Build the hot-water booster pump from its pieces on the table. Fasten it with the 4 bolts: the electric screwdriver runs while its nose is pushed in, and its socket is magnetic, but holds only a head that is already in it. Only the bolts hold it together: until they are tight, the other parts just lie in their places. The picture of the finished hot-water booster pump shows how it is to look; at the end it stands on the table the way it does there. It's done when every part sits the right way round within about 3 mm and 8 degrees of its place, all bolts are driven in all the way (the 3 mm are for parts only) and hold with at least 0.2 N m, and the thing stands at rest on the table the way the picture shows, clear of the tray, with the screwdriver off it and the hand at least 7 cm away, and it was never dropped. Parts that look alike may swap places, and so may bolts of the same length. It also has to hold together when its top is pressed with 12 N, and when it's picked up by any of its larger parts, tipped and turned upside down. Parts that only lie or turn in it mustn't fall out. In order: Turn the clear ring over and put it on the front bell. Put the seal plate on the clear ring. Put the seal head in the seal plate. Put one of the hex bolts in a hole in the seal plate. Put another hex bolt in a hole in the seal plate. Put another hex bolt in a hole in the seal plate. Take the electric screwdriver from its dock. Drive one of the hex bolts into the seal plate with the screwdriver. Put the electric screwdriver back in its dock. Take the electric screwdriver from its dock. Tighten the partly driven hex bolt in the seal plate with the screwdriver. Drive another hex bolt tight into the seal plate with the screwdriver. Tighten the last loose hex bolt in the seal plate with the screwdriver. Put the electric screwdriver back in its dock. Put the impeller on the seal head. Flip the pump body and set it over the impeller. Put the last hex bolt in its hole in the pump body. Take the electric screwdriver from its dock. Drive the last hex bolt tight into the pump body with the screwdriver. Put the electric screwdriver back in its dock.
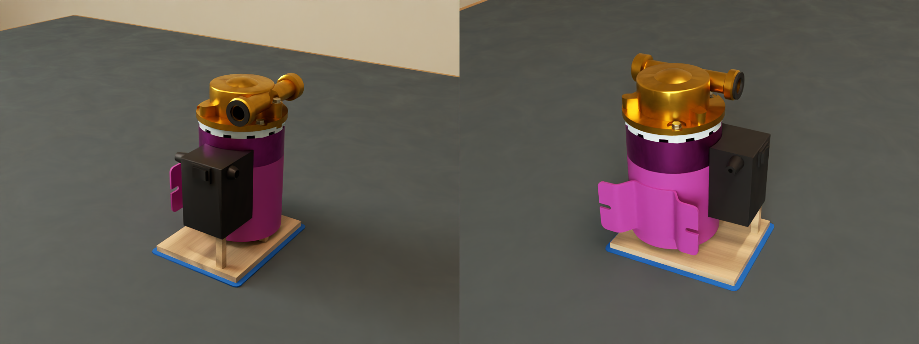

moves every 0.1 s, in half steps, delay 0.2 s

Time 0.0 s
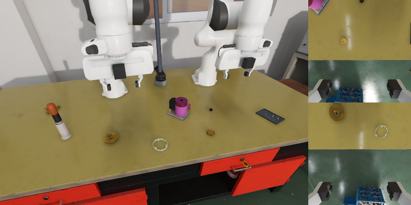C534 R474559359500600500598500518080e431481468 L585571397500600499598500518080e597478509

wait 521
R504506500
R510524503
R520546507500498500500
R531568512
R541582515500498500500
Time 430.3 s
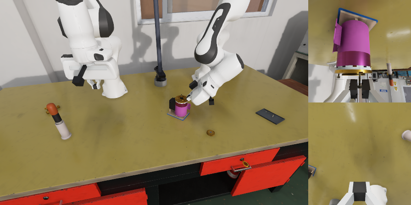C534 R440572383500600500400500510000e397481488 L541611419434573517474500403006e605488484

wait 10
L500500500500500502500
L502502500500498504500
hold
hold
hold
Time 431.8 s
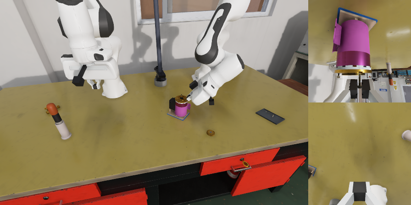C534 R440572383500600500400500510000e397481488 L542611419433572517475499403006e606488484

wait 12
L500500500502502500500
L498500500502502498500
L498500500502502498500
L500500500500502498500
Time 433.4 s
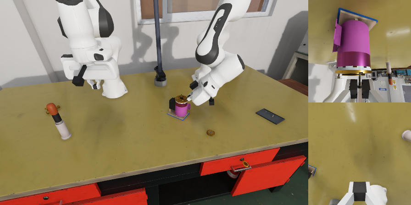C534 R440572383500600500400500510000e397481488 L542611419433572518474500403006e606488484

hold
hold
hold
hold
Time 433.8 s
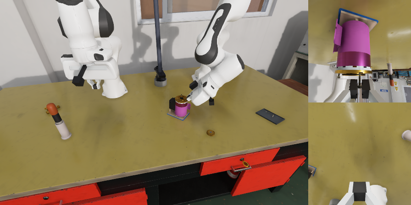C534 R440572383500600500400500510000e397481488 L541611419434573519473501404006e606488484

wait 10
L500502500500502500500
L500506500500504502500
L500508500500504502500
hold
hold
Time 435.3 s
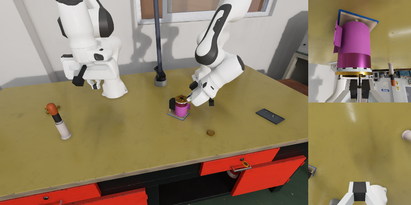C534 R440572383500600500400500510000e397481488 L542612419434572520471501404006e607489482

hold
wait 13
L500504500
L500506502498502498500
L500506502
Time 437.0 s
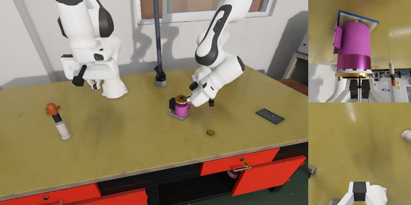C534 R440572383500600500400500510000e397481488 L541612419434572520471500404006e607489482

hold
hold
hold
hold
